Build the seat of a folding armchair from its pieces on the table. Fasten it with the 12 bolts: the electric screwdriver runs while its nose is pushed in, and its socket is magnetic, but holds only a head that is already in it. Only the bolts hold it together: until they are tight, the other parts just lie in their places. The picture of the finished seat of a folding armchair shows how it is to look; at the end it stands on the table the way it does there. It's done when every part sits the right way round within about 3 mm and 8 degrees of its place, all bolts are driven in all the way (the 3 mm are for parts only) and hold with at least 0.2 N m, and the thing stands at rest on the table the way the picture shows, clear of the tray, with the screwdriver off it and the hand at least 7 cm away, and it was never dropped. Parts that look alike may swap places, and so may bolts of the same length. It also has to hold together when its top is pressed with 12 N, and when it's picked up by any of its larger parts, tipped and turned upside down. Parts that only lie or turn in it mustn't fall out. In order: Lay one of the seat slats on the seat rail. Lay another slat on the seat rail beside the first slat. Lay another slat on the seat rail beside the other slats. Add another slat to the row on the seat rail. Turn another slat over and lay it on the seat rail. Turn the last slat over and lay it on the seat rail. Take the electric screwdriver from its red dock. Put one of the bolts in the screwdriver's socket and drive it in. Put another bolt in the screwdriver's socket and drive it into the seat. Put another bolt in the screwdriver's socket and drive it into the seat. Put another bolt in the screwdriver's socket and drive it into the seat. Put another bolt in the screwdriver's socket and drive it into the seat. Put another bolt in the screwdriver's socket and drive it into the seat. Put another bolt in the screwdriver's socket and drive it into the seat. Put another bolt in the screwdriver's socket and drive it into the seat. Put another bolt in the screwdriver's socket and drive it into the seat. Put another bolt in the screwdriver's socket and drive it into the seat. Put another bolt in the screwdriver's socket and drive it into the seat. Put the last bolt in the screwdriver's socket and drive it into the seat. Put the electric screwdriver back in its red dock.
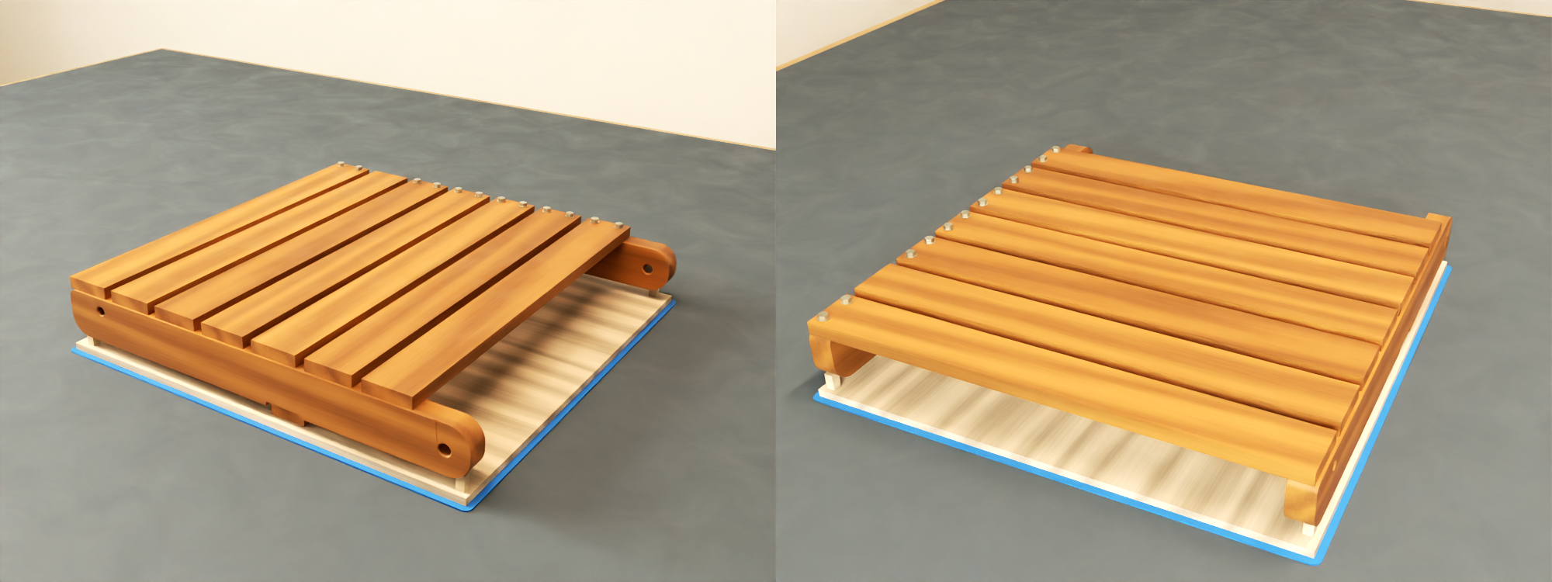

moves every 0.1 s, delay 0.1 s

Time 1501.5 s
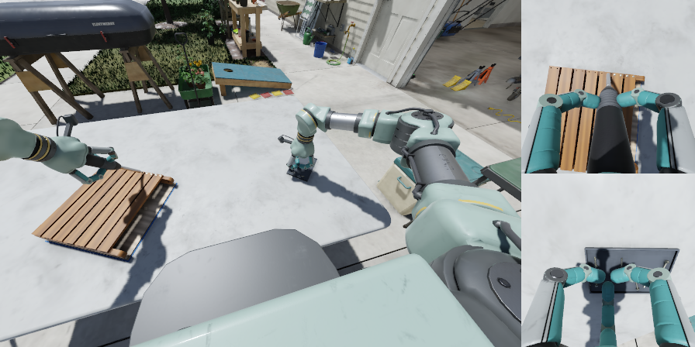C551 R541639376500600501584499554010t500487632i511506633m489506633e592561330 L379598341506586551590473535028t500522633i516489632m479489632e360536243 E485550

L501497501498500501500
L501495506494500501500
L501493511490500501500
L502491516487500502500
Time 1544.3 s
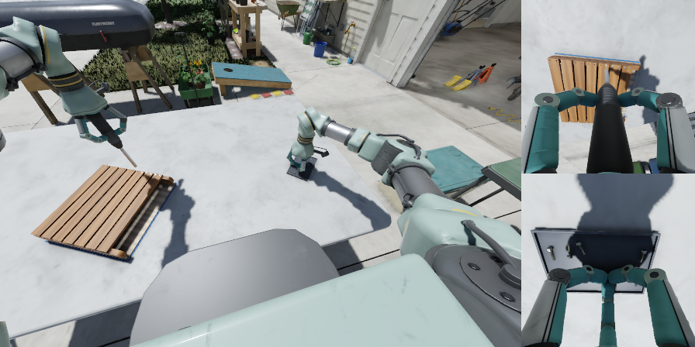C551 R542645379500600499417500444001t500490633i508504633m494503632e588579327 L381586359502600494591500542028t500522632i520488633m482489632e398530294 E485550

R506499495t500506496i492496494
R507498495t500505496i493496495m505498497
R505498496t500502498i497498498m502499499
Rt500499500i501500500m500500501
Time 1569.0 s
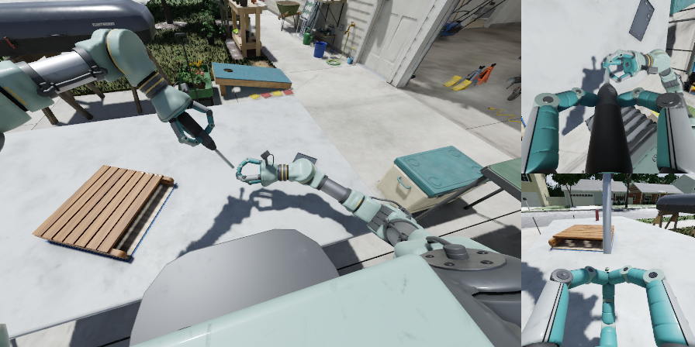C551 R479620350401514509515550585000t500493633i507504633m494504633e591615299 L458579349551586491579458544028t500522632i520488633m482489632e395532293 E485550

L503504497t501483488
L502503497500500501500t501483488
L501502498t501483488
L502501499t501483488
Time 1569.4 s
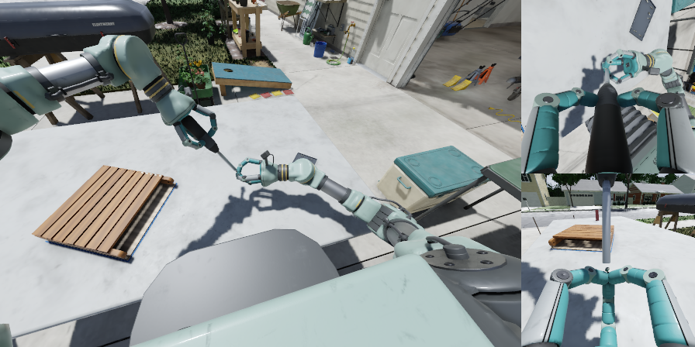C551 R479620350401514509515550585000t500493633i507504633m494504633e591615299 L459581349551586491579458544028t500522632i520488633m482489632e395534294 E485550

L502500499501500501500t501483488
L503499499501500502500t501483488
L503498498t501483488
L503497498t501483488
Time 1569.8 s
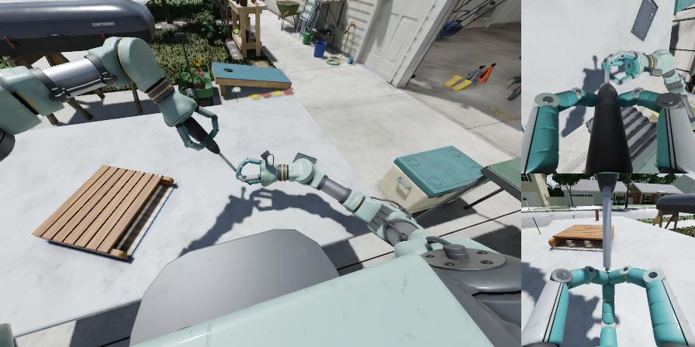C551 R479620350401514509515550585000t500493633i507504633m494504633e591615299 L460583349549587491580459543028t500522632i520488633m482489632e396534294 E485550

L504496498500500502500t501483488
L505495498500500503500t501483488
L506494498500500505500t501483488
L509493498501500507500t501483488m515510489
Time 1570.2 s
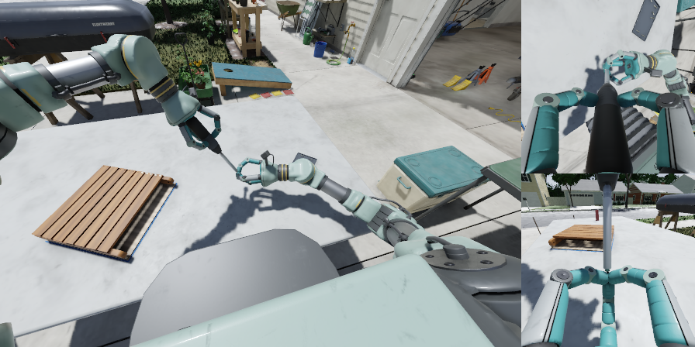C551 R479620350401514509515550585000t500493633i507504633m494504633e591615299 L462582349547588491581461544028t500522632i520488633m482489632e397532295 E485550

L512492497501500509500t501483488
L514492497501500511500t501483488
L516492496501500512500t501483488
L517493497502500513500t501483488
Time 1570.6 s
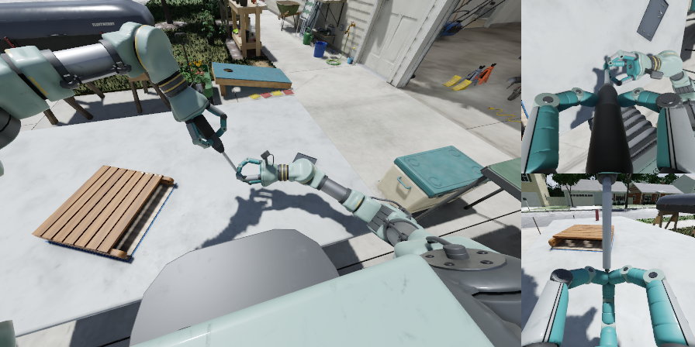C551 R479620350401514509515550585000t500493633i507504633m494504633e591615299 L466580349537593492585470543028t500522632i520488633m482489632e403527297 E485550

L517494497502500513500t501483488
L515495497501500512500t501483488
L514496496501500511500t501483488
L510497497501500508500t501483488
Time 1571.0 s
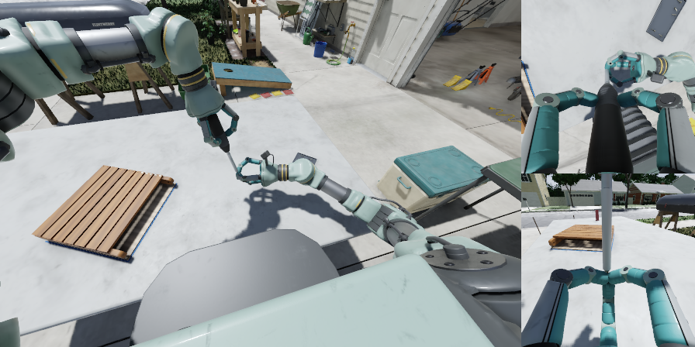C551 R479620350401514509514550585000t500493633i507504633m494504633e591615299 L471579348522597493589483543028t500522632i519488633m482489632e413520300 E485550

L507497497501500505500t501483488
Lt501483488
L500497498500500501500
R499498498 L499498498t501483488
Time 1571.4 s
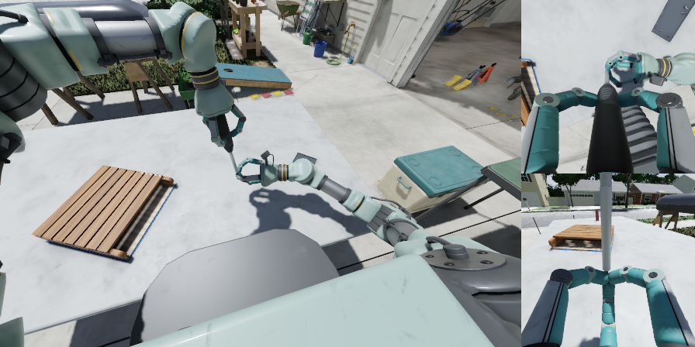C551 R479620350401514509514550585000t500493633i507504633m494504633e591615299 L475579348513599494590491543028t500522632i519488633m482489632e418517301 E485550

Lt501483488
Lt501483488
Lt501483488
Lt501483488
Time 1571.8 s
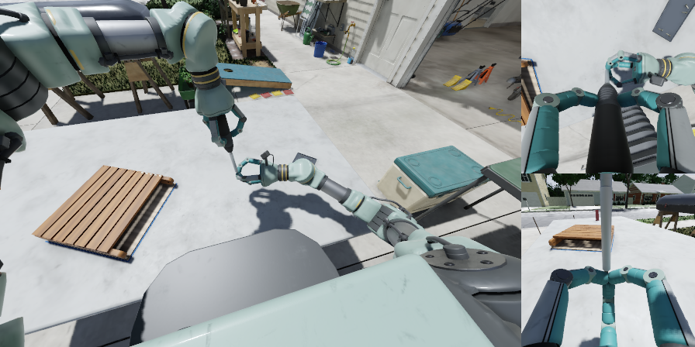C551 R479620349401514509514550585000t500493633i507504633m494504633e591615299 L475579348512599494590492543028t500522632i519488633m482489632e419517301 E485550

Lt501483488
Lt501483488
L500498500499499500500t501483488
L502499504495497502500t501483488
L505500508492494505500t501483488
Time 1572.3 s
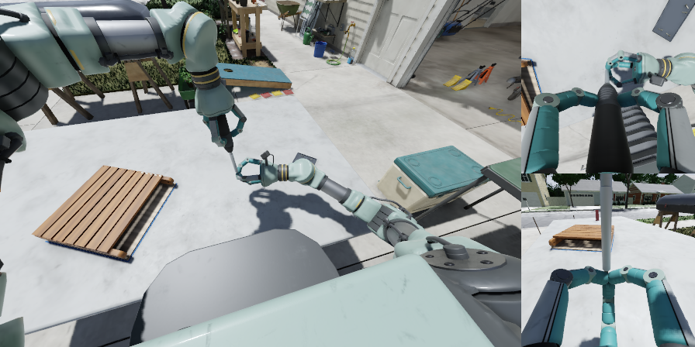C551 R479620349401514509514550585000t500493633i507504633m494504633e591615299 L475579348512599494590492543028t500522632i519488633m482489632e419517301 E485550

L510500510492492508500t501483488
L514499507495491511500t501483488
L517498500500489513500t501483488
L516497492506488514500t501483488m515509490
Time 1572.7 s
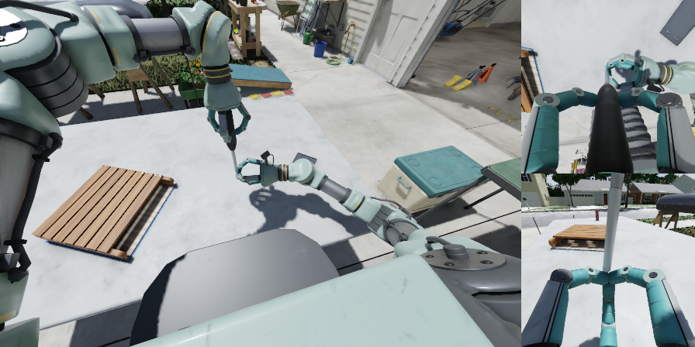C551 R479620349401514509515550585000t500493633i507504633m494504633e591615299 L477579351506599485586502550028t500522632i519488633m482489632e433517304 E485550

L510498484512488510500t501483488
L502498479515488504500t501483488
L492498479515487496500t501483488
L486497483511487489500t501483488i477516480
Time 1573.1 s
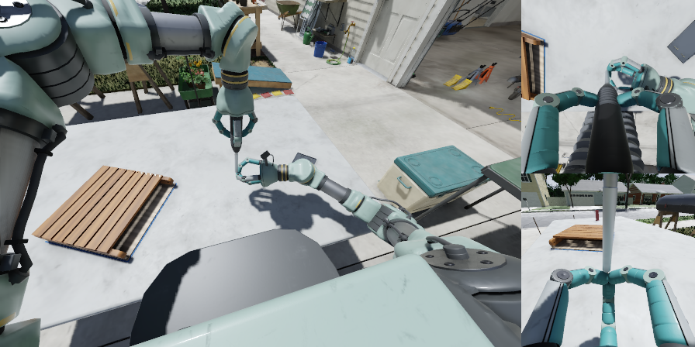C551 R478620349401514509514550585000t500493633i507504633m494504633e590615299 L482579348492600496575508565028t500522632i519488633m482489632e434512303 E485550

L481498493504487485500t501483488
L480498502497487485500t501483488i478516481
L485499511490487489500t501483488i479515482
L493498517486488494500t501483488i478516481
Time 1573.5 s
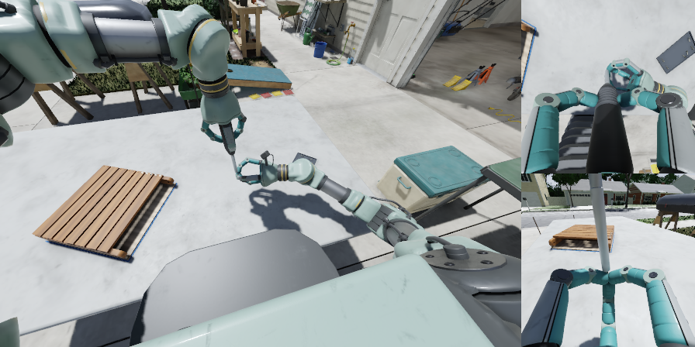C550 R479620350401514509515550585000t500493633i507504633m494504633e591615299 L477579345508600504563492578028t500522632i519488633m482489632e417515299 E485550

L503499518485488502500t501483488
L512499514488488509500t501483488
L518499505495488514500t501483488i479516482
L519498496502488515500t501483488
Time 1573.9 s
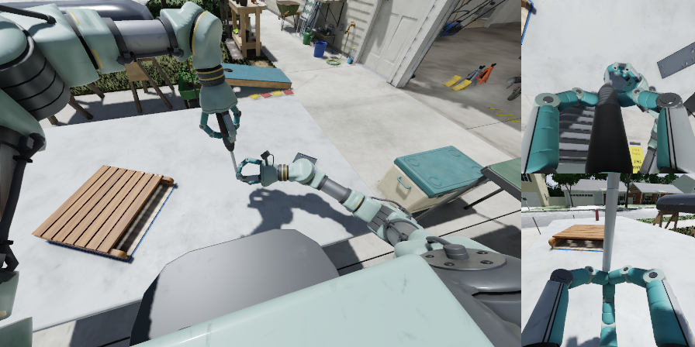C551 R479620349401514509515550585000t500493633i507504633m494504633e591615299 L477579351509599488549506587028t500522632i519488633m482489632e427518303 E485550

L515498486509487513500t501483488
L508498480514487507500t501483488i478516481
L498499478515487499500t501483488
Rt500504497i494497496m505496496 L489498481513487492500t501483488
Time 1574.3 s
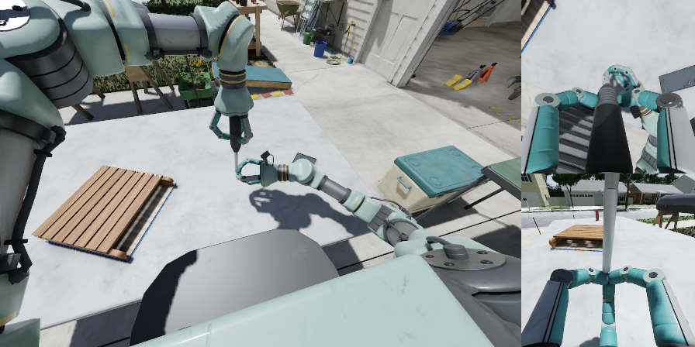C551 R478620349401514509514550585000t500493633i507504633m494504633e590615299 L482579348494600496532506594028t500522632i519488633m482489632e434513303 E485550

Rt500505497i493497495m506496495 L482498488507487486500t501483488
Rt500504497i495497496m505496496 L481497498500487485500t501483488i477516480
L488497509493487490500t501483488i478516480m516509489
L498497515489488497500t501483488i478516481
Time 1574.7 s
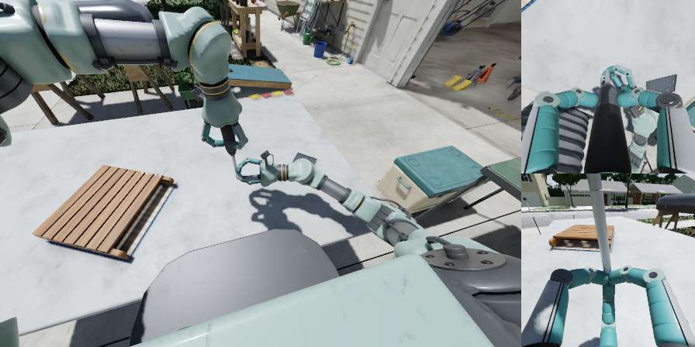C550 R479620350401514509514550585000t500493633i507504633m494505633e591615299 L478579344508599507515492598028t500522632i519488633m482489632e417514299 E485550

L506497511492489503500t501483488
L509496503496490506500t501483488
L506494498t501483488m515509489
L501493497500497502500t501483488
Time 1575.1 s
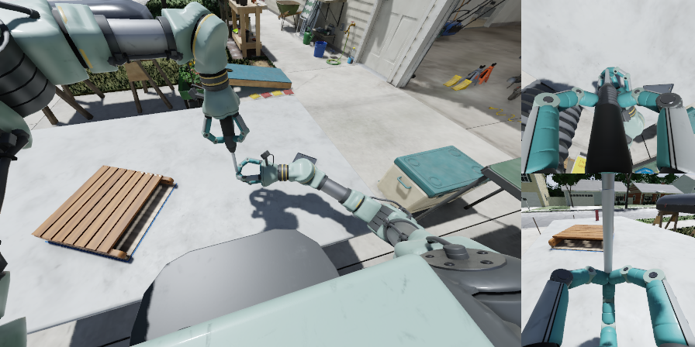C551 R479620349401514509514550585000t500493633i507504633m494504633e591615299 L479579348507600498500502600028t500522632i520488633m482489632e423516301 E485550

L498493498t501483488
Lt501483488
L500496499t501483488
Ri494498496 Lt501483488
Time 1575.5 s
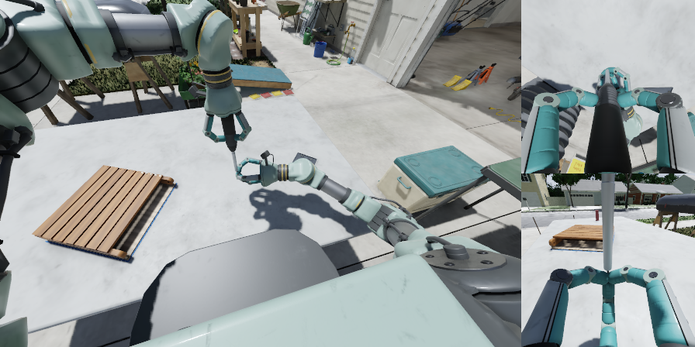C551 R479620349401514509514550586000t500492633i508503633m494504633e591615299 L479578349505600498497502600028t500522632i520488633m482489632e425514301 E485550

Lt501483488
Lt501483488
Lt501483488
Lt501483488
Lt501483488
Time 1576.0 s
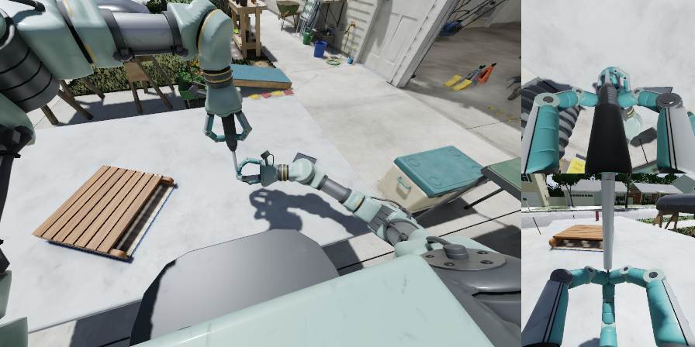C551 R479620349401514509515550585000t500492633i507504633m494504633e591615299 L479578349505600498497502600028t500522632i520488633m482489632e425514301 E485550

Lt501483488
Lt501483488
Lt501483488
Lt501483488
Lt501483488
Lt501483488
Lt501483488
Lt501483488
Lt501483488
Lt501483488
Lt501483488
Lt501483488
Lt501483488
Lt501483488
Lt501483488
Lt501483488
Lt501483488
Lt501483488
R499499499t500503498i496499497m503498497 Lt501483488
Rt500501499i499500499m501499499 Lt501483488
Rt500499500i501500500m499500500 Lt501483488
Rt500497500i502501500m498501500
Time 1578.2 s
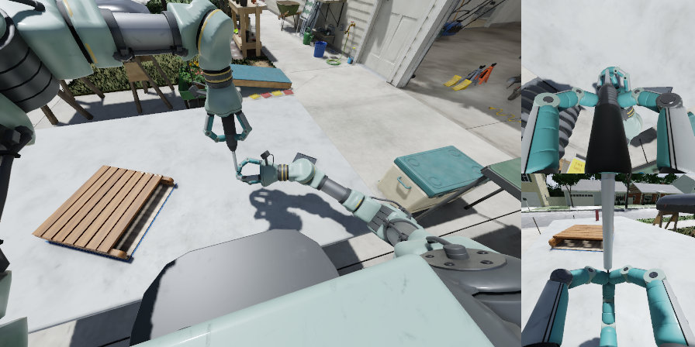C551 R479620349401514509514550585000t500492633i508504633m494504633e591615299 L479578349505600498497502600028t500522632i520488633m482489632e425514301 E485550

Rt500495500i504502500m496503500
Rm496502500 Lt501483489
Lt501483489
Ri501501500
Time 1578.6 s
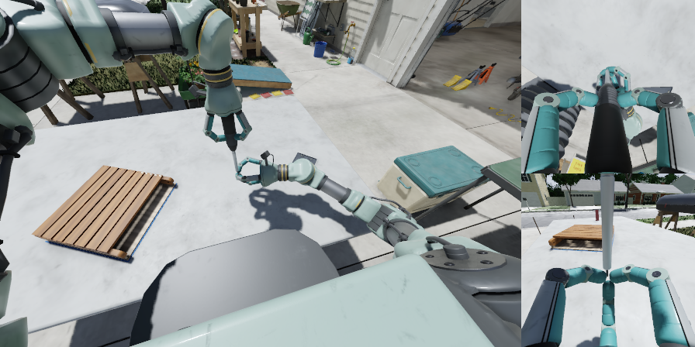C551 R479620350401514509514550585008t500488633i511505633m490506633e591615299 L479577349505600498497502600028t500522632i520488633m482489632e425514301 E485550

Lt501483488
Lt501483488m515509490
L499497498
L499496498
L499494498
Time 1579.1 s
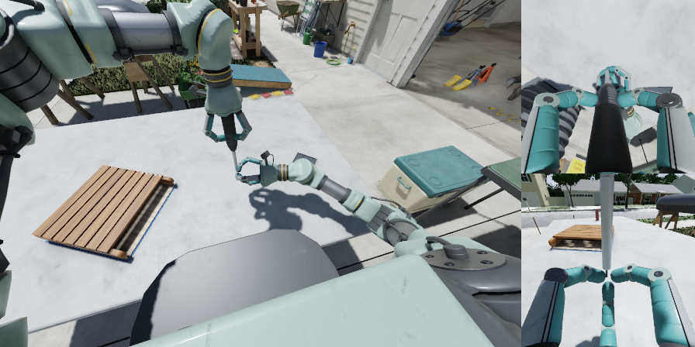C551 R479620350401514509514550585010t500487633i512506633m489507633e591615299 L479577349505600498497502600028t500522632i519488633m482489632e425514301 E485550

L500491498
R501498498 L500486498t501483489
R506498498 L499475498t501483489
R512498498498500499500 L498464499t501483488
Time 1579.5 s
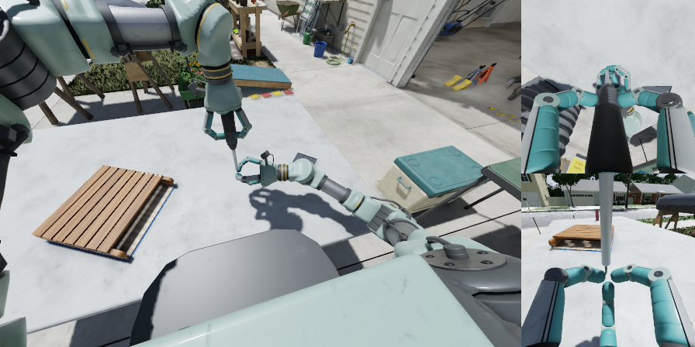C551 R479620349401514509514550585010t500487633i512506633m489507633e591615299 L479576348505600498498502600028t500522632i519488633m482489632e425513301 E485550

R515499500489502496500 L498459499
R516499503478504493500t500499500m499500500 L499461498
R516500505471506490500 L499475498
R516500506469508489500 L499488498
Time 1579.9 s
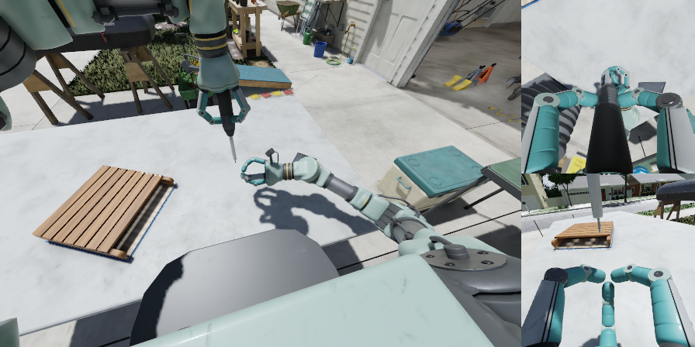C551 R484620350402519509519560578010t500487633i512506633m489507633e596611300 L479562349505600498497502600028t500522632i519488633m482489632e428506298 E485550

R517500507469509489500 Lt501483489
R517501508469511489500i501501500 Lt501483489
R517501507469512489500 Lt501483488
R516501506469514488500 L499498498t501483488
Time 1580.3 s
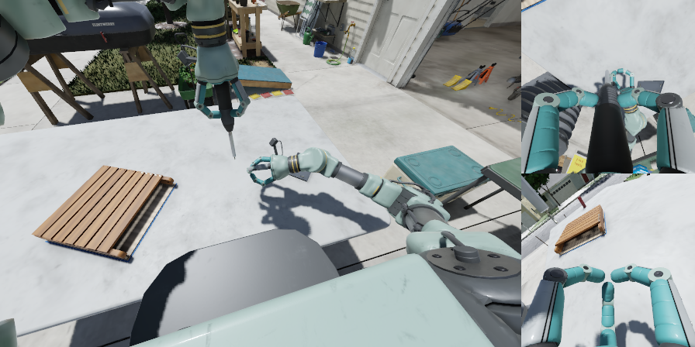C551 R491622353407537508536582545011t500486633i512506633m488507633e601601305 L479559348505600498497502600028t500522632i519488633m482489632e428504297 E485550

R516501506470515488500 Lt501483488
R516502506471516488500t500499500m499501500
R516502507472518489500
R516501507473519489500 Lt501483489
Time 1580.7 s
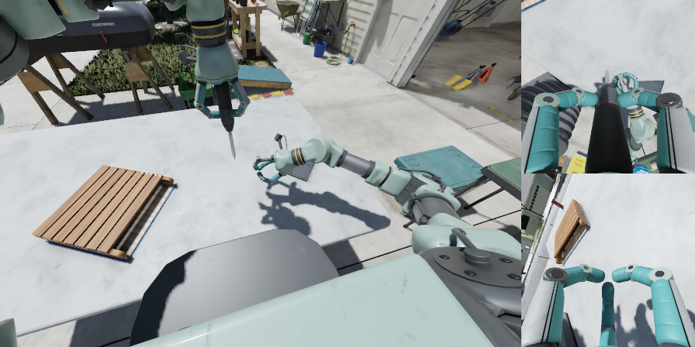C551 R497623355415552508552585508012t500486633i513507633m488507633e604593310 L479559348505600498497502600028t500522632i519488633m482489632e428504297 E485550

R517501507474520488500 Lt501483489
R517502506475521488500t500499500i501501500 Lt501483488
R517502507476522488500 Lt501483488
R517501507477523488500
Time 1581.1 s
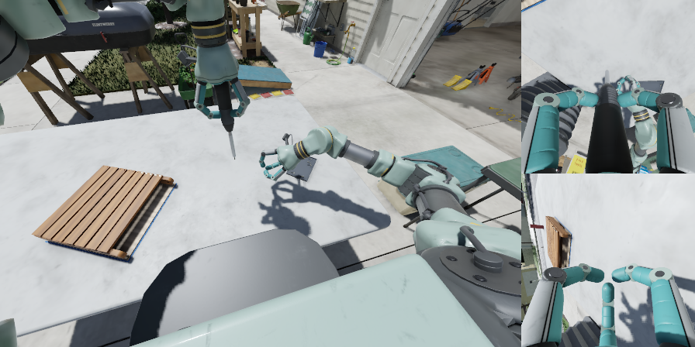C551 R505625358427568507561569460014t500485633i513507633m487507633e604587313 L479559348505600498497502600028t500522632i519488633m482489632e428504297 E485550

R516501508478524488500
R515502506479525488500m499501500
R515503506480526488500 Lt501483489
R515503507481526487500 Lt501483489
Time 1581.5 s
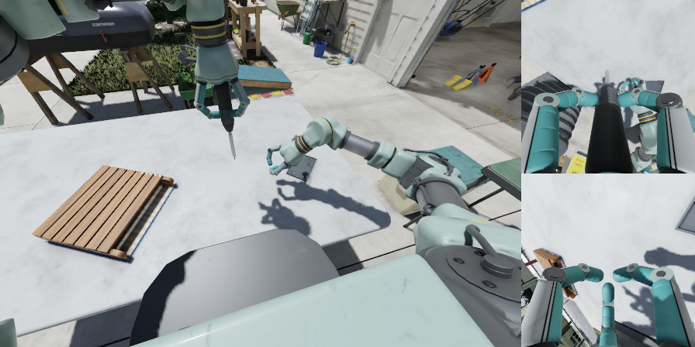C551 R512627361441580505551542425015t500484633i514508633m487508633e603583316 L479559348505600498497502600028t500522632i519488633m482489632e428504297 E485550

R516503507483527487500 Lt501483488
R516503506484528487500 Lt501483488
R516502505485529487500
R515501506487529487500 Lt501483489
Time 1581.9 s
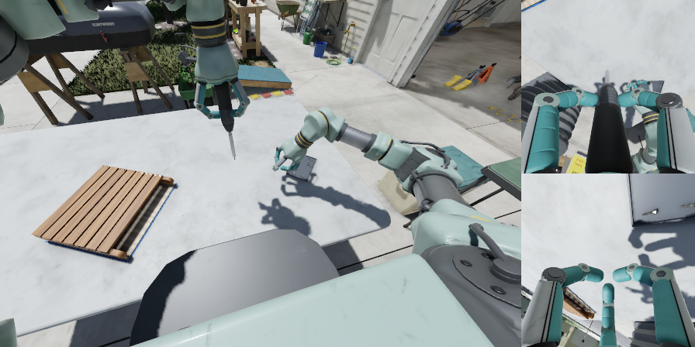C551 R518629364457590504524515404016t500484633i514508633m486508633e600579320 L479559348505600498497502600028t500522632i519488633m482489632e428504297 E485550

R515501507488530487500 Lt501483489
R514501508490530487500t500499500i501500500 Lt501483488
R515501508491531487500 Lt501483488
R515501507492531487500
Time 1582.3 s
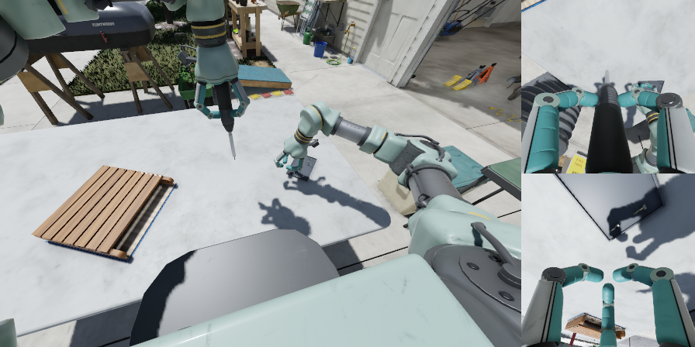C551 R525630367473596502486498401016t500484633i514508633m486508633e596576323 L479559348505600498497502600028t500522632i519488633m482489632e428504297 E485550

R516501507493531486500
R515503507495531486500 Lt501483489
R513506507497528488500 Lt501483489
R511510505498522490500 Lt501483488
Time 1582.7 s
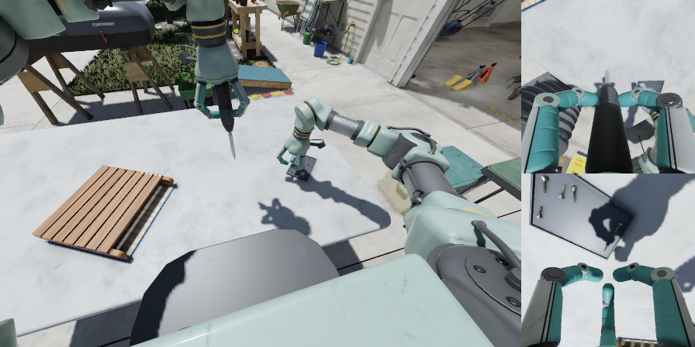C551 R531631370491600500447495416017t500483633i514508633m486508633e592574327 L479559348505600498497502600028t500522632i519488633m482489632e428504297 E485550

R506514503499513494500 Lt501483488
R502518501e492514500
R500515499 Lt501483489
R499510498 Lt501483489
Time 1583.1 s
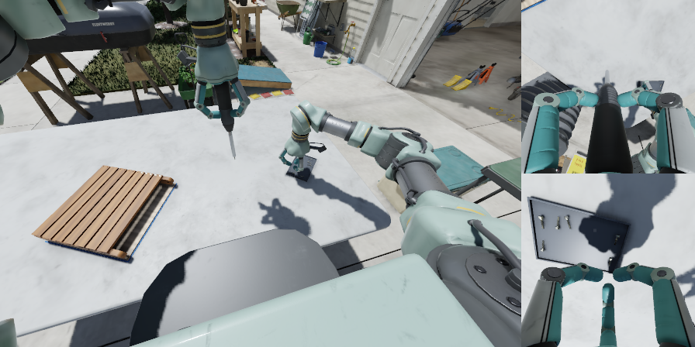C551 R534636372500600499430499429017t500483633i514508633m486508633e589576328 L479559348505600498497502600028t500522632i519488633m482489632e428504297 E485550

R499503498 Lt501483488
Lt501483488
hold
Lt501483489
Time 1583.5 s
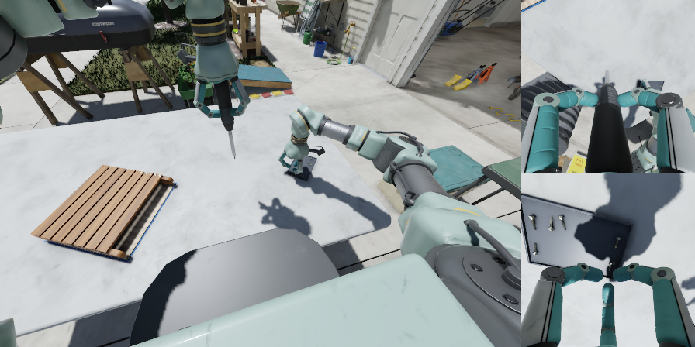C551 R534639372500600499430499429017t500483633i514508633m486508633e588577327 L479559348505600498498502600028t500522632i519488633m482489632e428504297 E485550

Lt501483489
Lt501483488
Lt501483488
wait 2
Lt501483489
Lt501483489
Lt501483488
Lt501483488
hold
Lt501483489
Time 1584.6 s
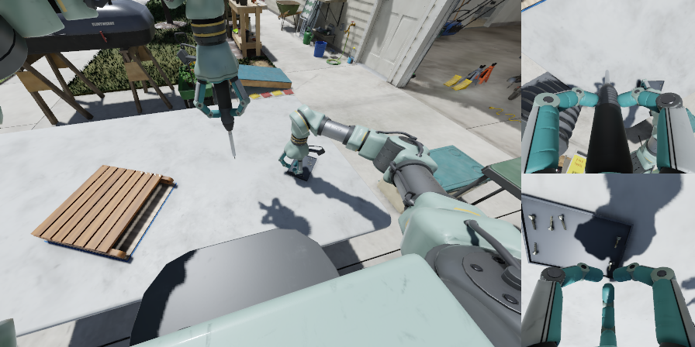C551 R534639372500600499430499428017t500483633i514508633m486508633e588577327 L479559348505600498497502600028t500522632i519488633m482489632e428504297 E485550

Lt501483489
Lt501483488
Lt501483488
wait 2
Lt501483489
Lt501483489
Lt501483488
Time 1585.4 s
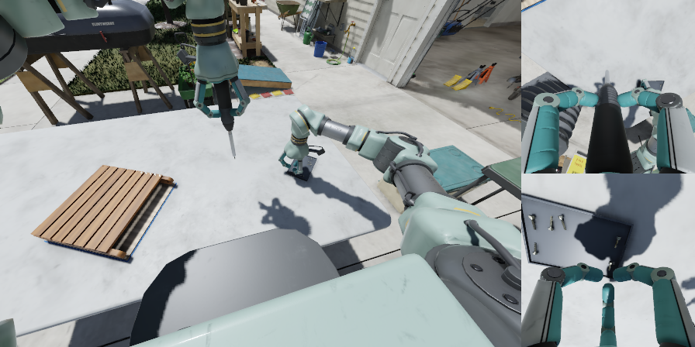C551 R534639372500600499430499428017t500483633i514508633m486508633e588577327 L479559348505600498497502600028t500522632i519488633m482489632e428504297 E485550

Lt501483488
hold
hold
Lt501483489
Lt501483489
Lt501483488
Lt501483488
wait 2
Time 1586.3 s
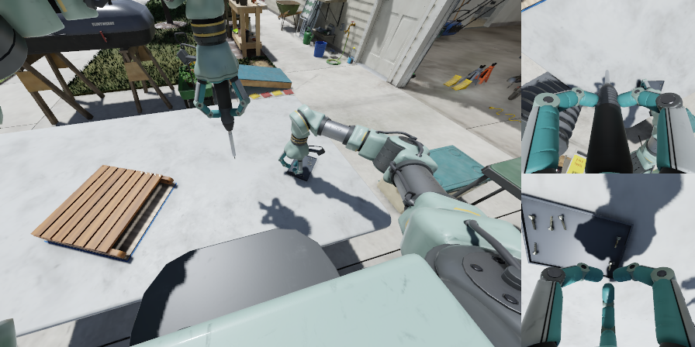C551 R534639372500600499430499428017t500483633i514508633m486508633e588577327 L479559348505600498497502600028t500522632i519488633m482489632e428504297 E485550

Lt501483489
Lt501483489
Lt501483488
Lt501483488
hold
Lt501483489
Lt501483489
Lt501483488
Lt501483488
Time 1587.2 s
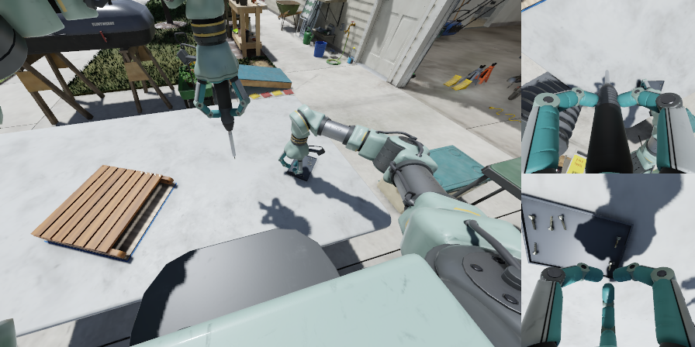C551 R534639372500600499430499428017t500483633i514508633m486508633e588577327 L479559348505600498497502600028t500522632i519488633m482489632e428504297 E485550

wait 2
Lt501483489
Lt501483489
Lt501483488
Lt501483488
hold
Lt501483489
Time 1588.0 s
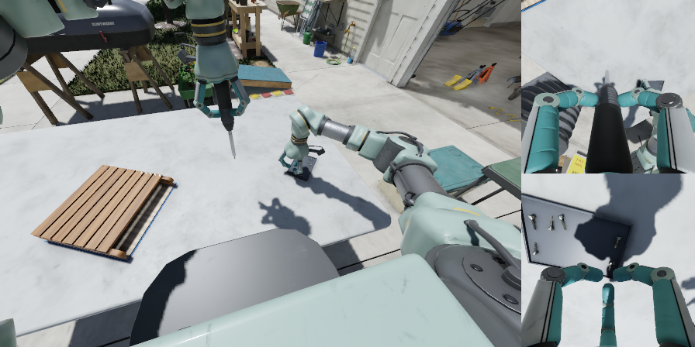C551 R534639372500600499430499428017t500483633i514508633m486508633e588577327 L479559348505600498497502600028t500522632i519488633m482489632e428504297 E485550

Lt501483489
Lt501483488
Lt501483488
R501500497500503500500t500501499i498499499m502499499
R504504495500509500500t500503498i495498497m505497497 Lt501483489
R506508494500513500500t500505498i494497496m506496496 Lt501483489
R506509494500513500500t500505498i494496496m506496496 Lt501483488
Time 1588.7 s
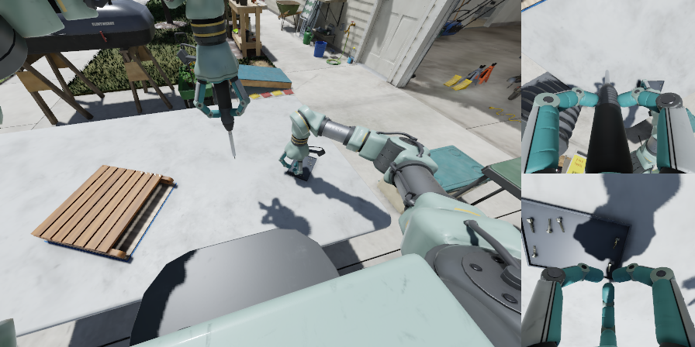C551 R534640371500600499427499432013t500485632i513507632m488507632e589578327 L479559348505600498497502600028t500522632i519488633m482489632e428504297 E485550

R504507495500509500500t500504498i495497497m505497497 Lt501483488
R502506497501505500500t500503499
R501505499t500498503i503502504m496503504
R500505499t500497503m496503504
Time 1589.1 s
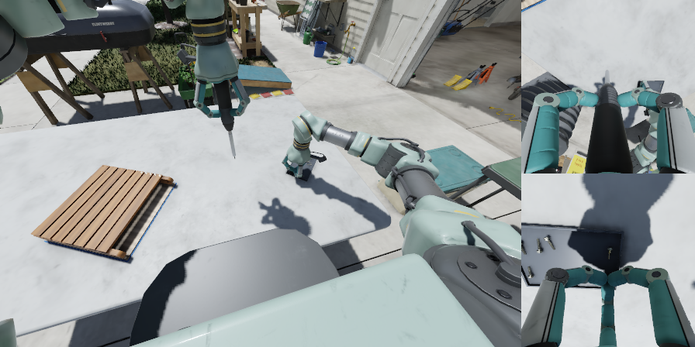C551 R536643370500600499419499442002t500490630i508504629m493503629e590581325 L479559348505600498497502600028t500522632i519488633m482489632e428504297 E485550

R499503499 Lt501483489
Ri502501501 Lt501483489
Lt501483488
Rt500503500i497499500m502499501 Lt501483488
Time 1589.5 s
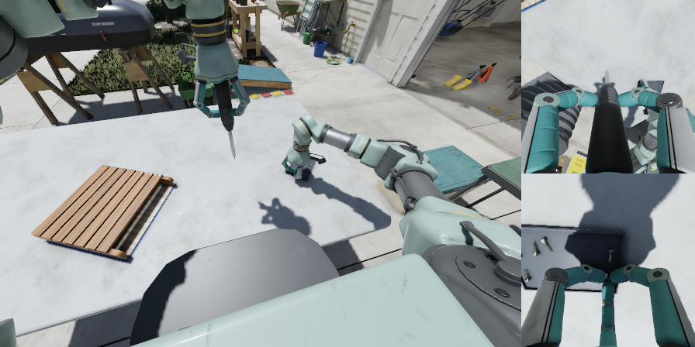C551 R536645370500600500418500442009t500487632i511506632m490506632e590582324 L479559348505600498497502600028t500522632i519488633m482489632e428504297 E485550

Rt500505500i496498500m504498500
Rt500505500i496498500
Rt500505500i496498500m504498500 Lt501483489
Rt500499500i500500499m503498501 Lt501483489
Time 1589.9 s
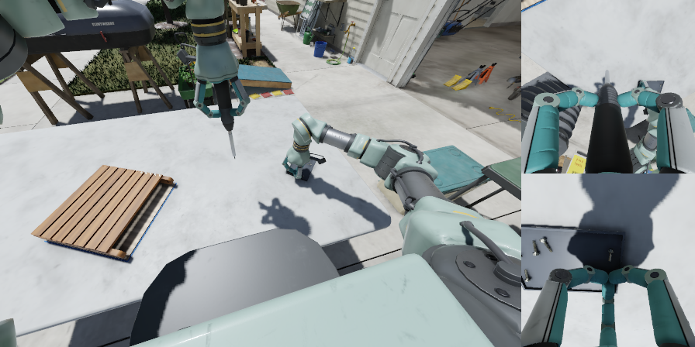C551 R536645370500600500418500442001t500491633i508505633m493504632e590582324 L479559348505600498497502600028t500522632i519488633m482489632e428504297 E485550

Rt500501498i498499498m500499500
Rt500504497i495497496m502498498 Lt501483488
R502500500t500507496i492495495m505497496
R505499502i492495494m506497495
